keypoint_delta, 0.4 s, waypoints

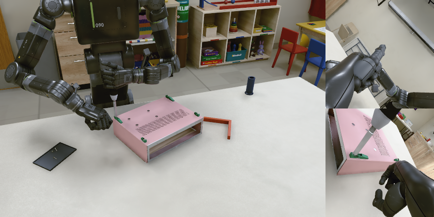R -246 692 963, 15 99 -5, 99 -15 -5, 4, tips 17 33 106, 18 61 107, 7 43 74, -10 41 66, -21 39 60. L -256 478 1075, -97 -9 23, 22 13 97, 0, tips 66 -95 80, 21 -41 77, 5 -34 69, -11 -32 68, -29 -46 76. Base. Camera 792, 0 52 85, 100 0 0

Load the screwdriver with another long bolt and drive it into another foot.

R500500500505499500496501500t500501500i500500500m500500500r500500500l500500500 L500500496500500500500500500t499499500i501500496m500497496r500499497l500500499 B500500500
